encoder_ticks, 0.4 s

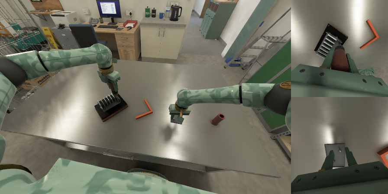R joints 91 21 -124 86 104 -63 -104, 471 -127 54, 0 0 -100, -15 99 0, 34. L joints 94 48 -97 91 118 -98 54, 517 278 213, 0 1 -100, -33 -94 -1, 37. Torso joints 355. Base. Head 10 50. Camera 135 13 627, 63 11 -76, 17 -98 0
3085,2286,634,3029,3235,1332,866,34,3116,2590,950,3083,3392,929,2665,37,355,0,0,2048,2161,2616

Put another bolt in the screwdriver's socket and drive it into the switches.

3093,2289,635,3036,3238,1328,869,34,3095,2593,984,3084,3392,906,2672,27,351,0,0,2048,2161,2616
